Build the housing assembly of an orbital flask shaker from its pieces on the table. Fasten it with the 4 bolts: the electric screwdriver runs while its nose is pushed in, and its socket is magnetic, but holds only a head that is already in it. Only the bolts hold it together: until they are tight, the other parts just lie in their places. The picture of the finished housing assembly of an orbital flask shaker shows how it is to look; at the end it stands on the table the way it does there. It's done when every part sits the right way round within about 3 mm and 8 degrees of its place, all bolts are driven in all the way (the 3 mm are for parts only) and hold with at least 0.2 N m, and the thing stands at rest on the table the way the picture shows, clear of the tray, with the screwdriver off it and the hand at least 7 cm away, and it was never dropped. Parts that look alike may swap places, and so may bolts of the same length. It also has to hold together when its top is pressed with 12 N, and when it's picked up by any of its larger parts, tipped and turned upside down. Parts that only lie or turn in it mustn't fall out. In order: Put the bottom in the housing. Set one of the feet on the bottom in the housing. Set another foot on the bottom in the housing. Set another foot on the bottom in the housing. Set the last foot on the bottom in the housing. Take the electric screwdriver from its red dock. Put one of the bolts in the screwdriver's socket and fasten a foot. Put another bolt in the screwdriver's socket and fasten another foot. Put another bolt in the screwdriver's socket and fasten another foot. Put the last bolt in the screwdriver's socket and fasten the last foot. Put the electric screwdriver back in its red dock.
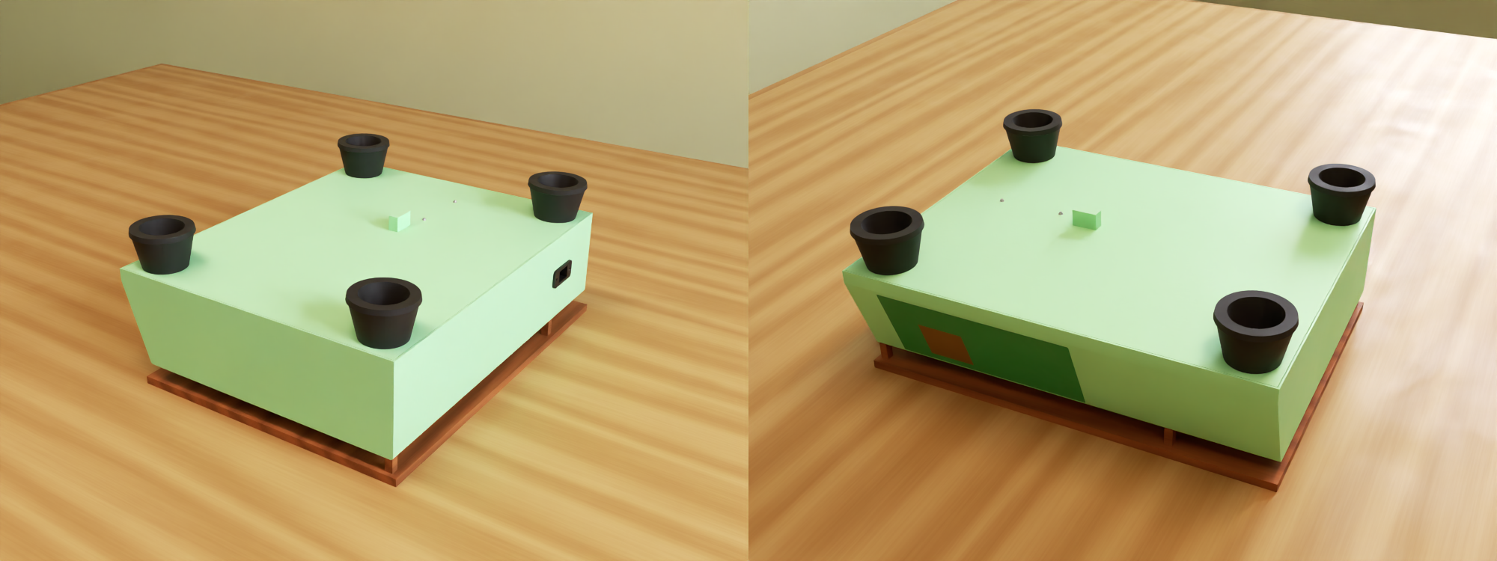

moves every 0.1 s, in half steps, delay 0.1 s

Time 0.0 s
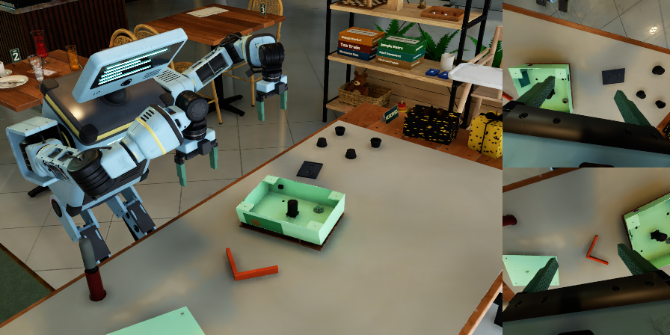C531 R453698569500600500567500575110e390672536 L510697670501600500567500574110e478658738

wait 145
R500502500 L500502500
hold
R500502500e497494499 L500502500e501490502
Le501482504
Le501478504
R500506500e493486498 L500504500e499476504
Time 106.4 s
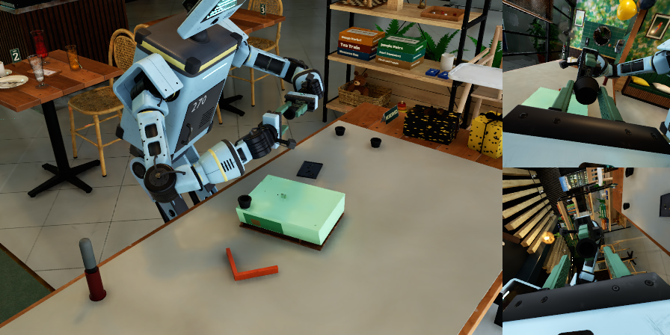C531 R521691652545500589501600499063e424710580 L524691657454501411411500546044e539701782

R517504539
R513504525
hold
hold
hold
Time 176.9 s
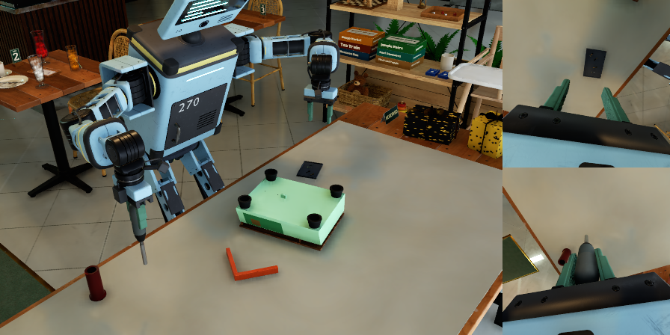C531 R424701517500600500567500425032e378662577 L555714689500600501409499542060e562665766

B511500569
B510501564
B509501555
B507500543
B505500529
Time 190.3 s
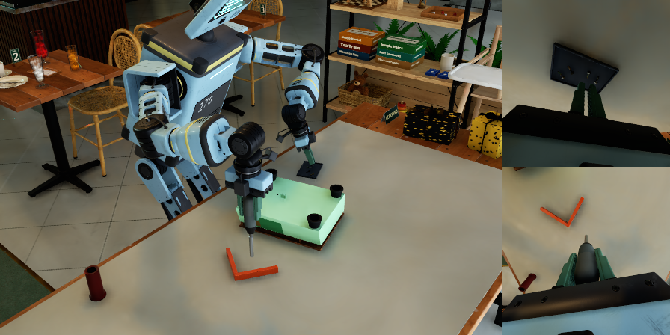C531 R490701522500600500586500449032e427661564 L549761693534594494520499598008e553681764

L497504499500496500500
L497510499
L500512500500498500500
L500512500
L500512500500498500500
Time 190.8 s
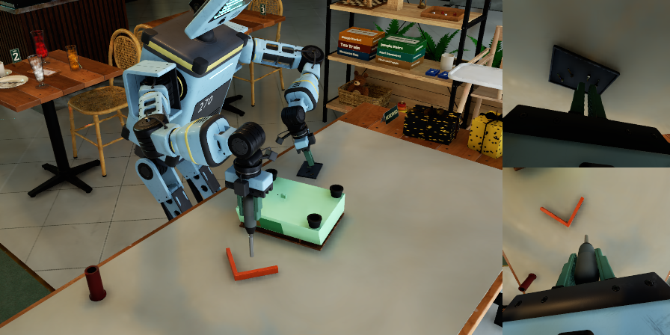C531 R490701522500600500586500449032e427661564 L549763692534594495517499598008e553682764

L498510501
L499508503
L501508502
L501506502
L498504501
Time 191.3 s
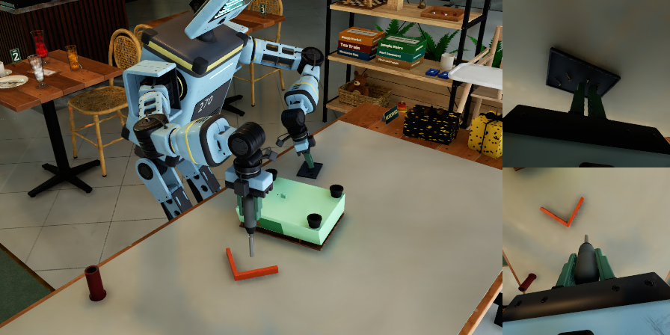C531 R490701522500600500586500449032e427661564 L549766693534594495517499599008e553684763

L498504501
hold
L500502500
L499504498
hold
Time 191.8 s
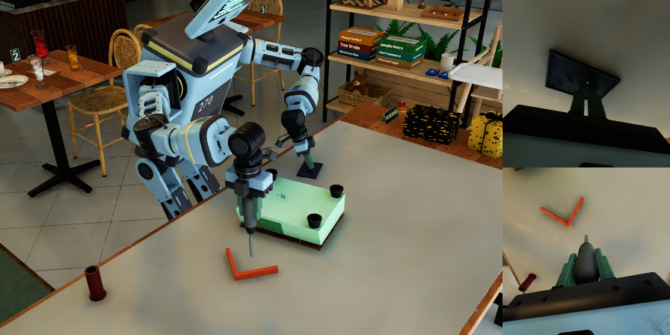C531 R490701522500600500586500449032e427661564 L549767693534594495517499599008e553685763

L500504500
L500500500
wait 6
L501500502500500500492
hold
hold
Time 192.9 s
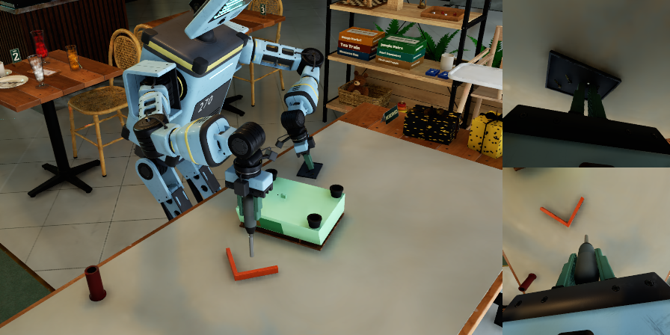C531 R490701522500600500586500449032e427661564 L549767693534594495517499599002e553685763

hold
hold
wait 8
R504494511499496498500 L498488501
R509490527501490497500 L500470500
R515488552503482495500 L498448501500490506500
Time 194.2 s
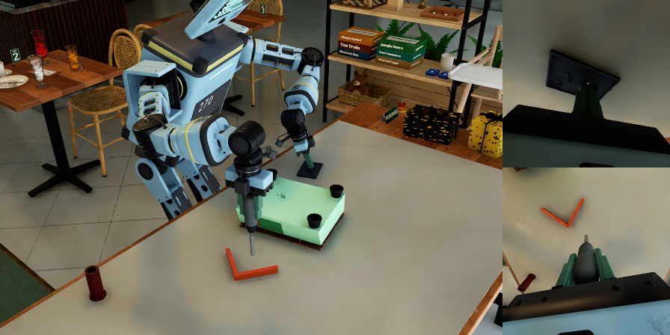C531 R490700523501600500587499451032e426662564 L549765693534594495517499599002e553684763

R521492577503474491500 L492430501499474517500
R526494592504470488500 L489426499499462528500
R531492601504466488500 L489436497498454532500
R534492605504464488500 L490446495497452535500
R534490603504466488500 L491452492492452534500
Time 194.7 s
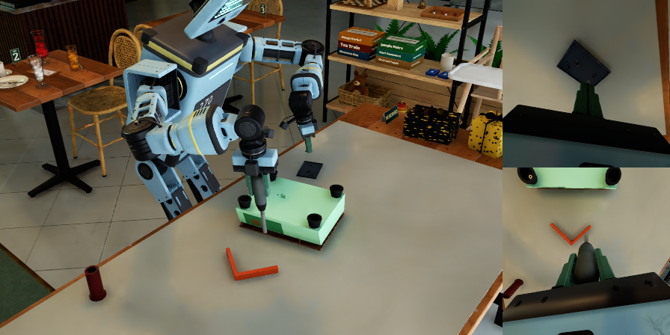C531 R498698546510599504597491476032e420663564 L546747692514599501485501599001e554677766

R531490601504466488500 L491456490490450533500
R528490604504464488500e504498501 L488458489488450533500
R529490602504464488500 L488464489483452531500
R532490599506464487500 L489468487480452528500
R535494600506466487500 L491474486477452526500
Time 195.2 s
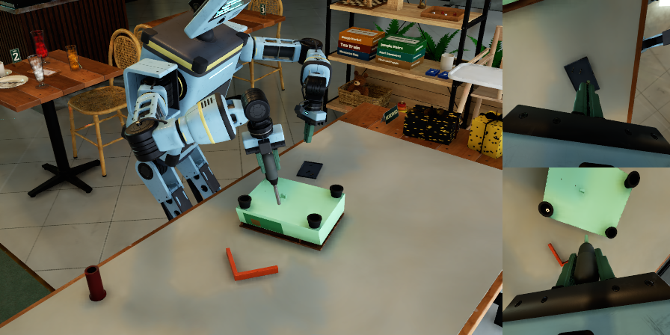C531 R506696574518598512598480509032e421664564 L543736689485598488442501581002e553676772

R535494600504466486500 L494476483475452525500e488508548
R533494601504464486500 L493484479474452523500
R529492596504464488500e540500506 L491492471475456521500
R529492596504466488500 L489504468482468514500
R529494602504466488500 L487512466490484508500
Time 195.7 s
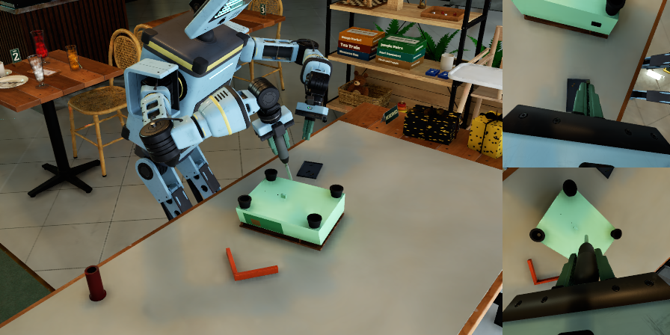C531 R515695602524594523586468539032e431665565 L541732683476587458412499548002e550680783

R527492601504466488500 L489510474
R527492601504464488500
R529492600504464486500e560502522
R529492602504466486500
R529490600504466488500
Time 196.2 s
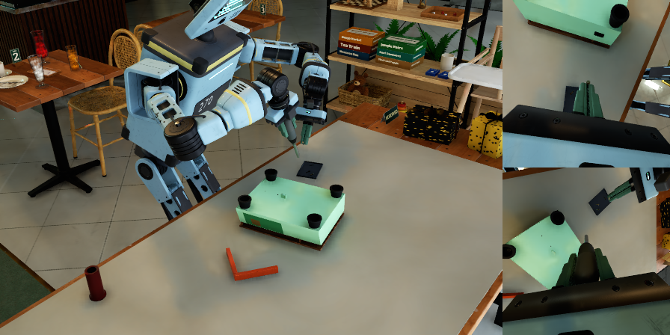C531 R523693630525590535565458563032e446667569 L539733679476586454411499545002e550683781

R527490601504466488500 L500502500
R527498596504468488500
R526514586503474491500
R522526567502484493500
R516530541501492496500e525512519
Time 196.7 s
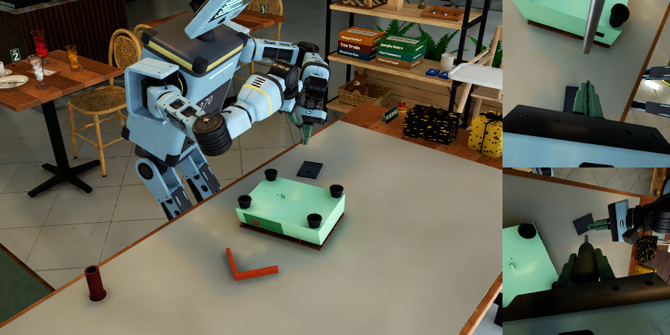C531 R531694656522587544540450577032e464670579 L539734679476586454411499545002e550683781

R508522518
R502510506
R500500500
hold
hold
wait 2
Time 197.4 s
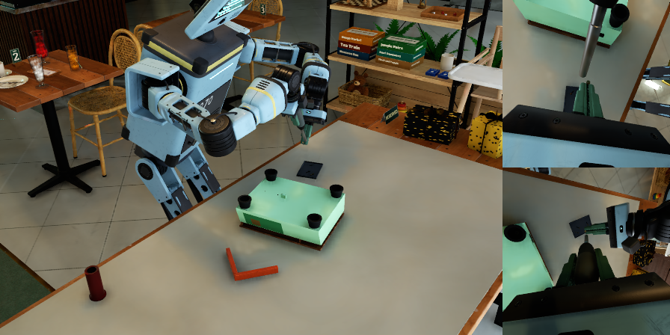C531 R533698660523587545538450578032e468672582 L539733679476586454411499545002e550683781

hold
hold
hold
hold
hold
hold
hold
R500498500
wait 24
R496500501
R493502504
R492504507
R490504508
R492504507
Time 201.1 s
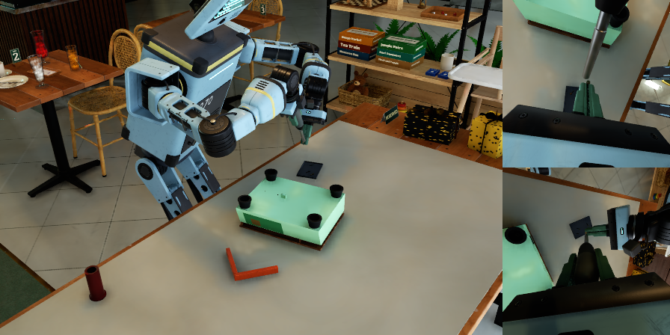C531 R531699661523587545538450578032e468672582 L539733679476586454411499545002e550683781

R497504505
R501504504
R501506504
R501506502 L500498500
R501504502
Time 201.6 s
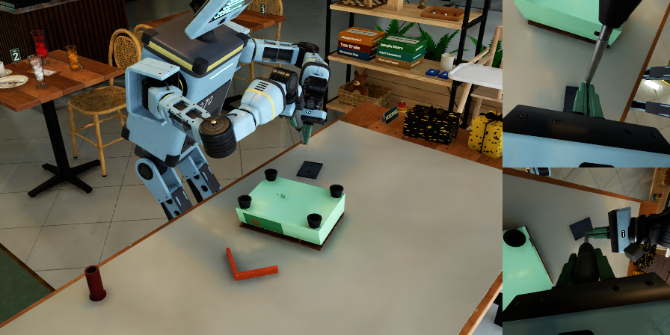C531 R531701662523587545538450578032e468673582 L539733679476586454411499545002e550683781

R501502502
R501504502
hold
hold
hold
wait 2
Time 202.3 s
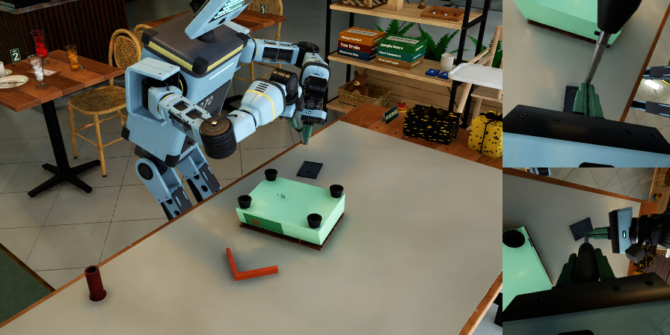C531 R531702662523586545538450578032e468674582 L539733679476586455411499545002e550683781

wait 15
R498498501
R498494501
R498496501
R501500502
hold
hold
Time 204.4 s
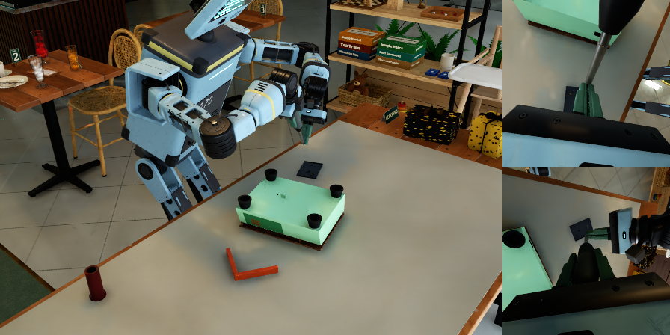C531 R531702662523587545538450578032e468674582 L539733679476586454411499545002e550683781

hold
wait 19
R500500500504510505500
R500500500506524513500
R500498500508532516500
R500498500508532516500
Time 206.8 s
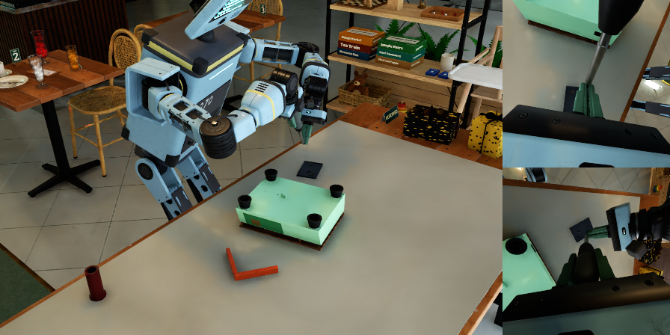C531 R531702662522586545550450571032e468674582 L539733679476586454411499545002e550683781

R502498499509532516500
R502498499509534516500
R500498500508534516500
R500498500508534516500 L499502503500500500500
R500498500508532516500e499492498
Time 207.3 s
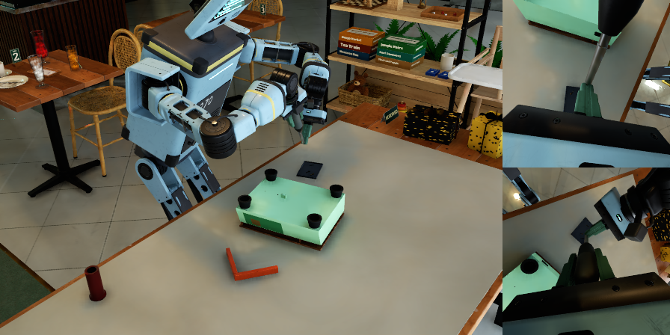C531 R531702662522586545576456547032e468674583 L539733679476586454411499545000e550683781

R500498500507532515500 L500500500
R500496500507534515500
R502498499508534516500 L500500500
R502498499509532516500
R502496499509532516500
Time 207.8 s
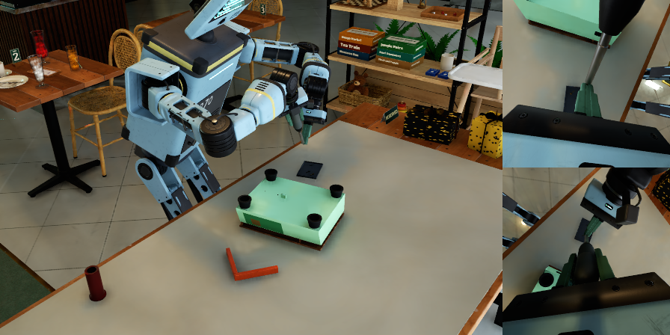C531 R531702662522587545593467517032e468673583 L539733679477586454411499545000e550683781

R500496500509534516500
R500496500509534516500
R500498500509532516500
R502498499508532516500
R502498499508532516500
